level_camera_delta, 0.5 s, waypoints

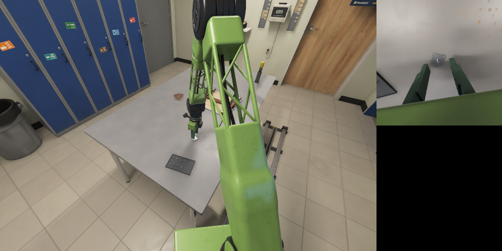R 42 721 703, 0 100 0, 43 0 90, 45. Base. Head -5 42. Camera 748, 0 67 74, 100 0 0

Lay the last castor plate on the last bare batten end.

R499498499500566500501 B500500500 E501500
